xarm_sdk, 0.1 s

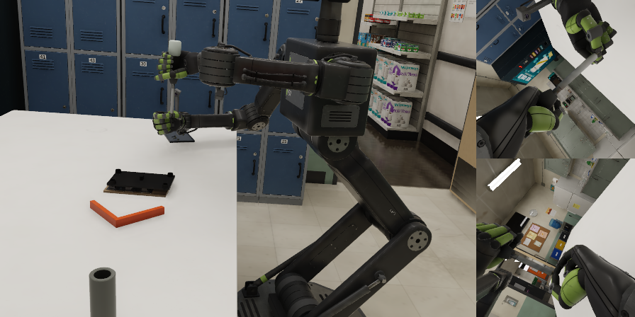R 437 -155 162, -28 92 28, 96 29 0, 0, tips 18 40 106, 19 53 107, 7 45 64, -10 42 57, -22 41 52. L 497 -138 302, 92 38 -5, -37 91 18, 0, tips 35 -65 102, 20 -37 69, 5 -35 69, -9 -31 67, -21 -29 65. Base. Camera 553 1269 507, -22 -92 -31, -98 21 7
right.set_servo_cartesian([436.9, -155.4, 162.1, 0.2, -73.6, -73.4])
right.set_gripper_position(0)
right.move_thumb(18.0, 40.2, 105.7)
right.move_index(19.0, 53.2, 106.9)
right.move_middle(6.7, 44.9, 64.3)
right.move_ring(-9.8, 42.4, 57.4)
right.move_little(-21.6, 40.8, 52.2)
left.set_servo_cartesian([497.2, -137.8, 301.7, 105.8, 79.2, 127.9])
left.set_gripper_position(0)
left.move_thumb(35.4, -65.4, 101.6)
left.move_index(19.7, -36.8, 69.1)
left.move_middle(5.4, -35.4, 69.3)
left.move_ring(-9.2, -30.7, 66.6)
left.move_little(-21.4, -28.8, 65.3)
base.move(0.0, 0.0, 0.0)

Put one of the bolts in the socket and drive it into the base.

right.set_servo_cartesian([436.8, -155.3, 162.8, 0.1, -73.8, -73.3])
right.move_thumb(18.8, 42.6, 104.7)
right.move_index(19.5, 49.4, 104.2)
right.move_middle(6.7, 45.0, 64.3)
right.move_ring(-9.8, 42.5, 57.2)
right.move_little(-21.3, 40.8, 52.1)
left.set_servo_cartesian([498.9, -137.1, 301.5, 107.2, 79.1, 129.3])
left.move_thumb(34.3, -70.6, 98.4)
left.move_index(21.7, -45.8, 56.1)
left.move_middle(4.5, -42.5, 56.3)
left.move_ring(-10.8, -41.7, 48.7)
left.move_little(-22.9, -39.7, 44.0)
base.move(0.0, -0.1, 0.0)
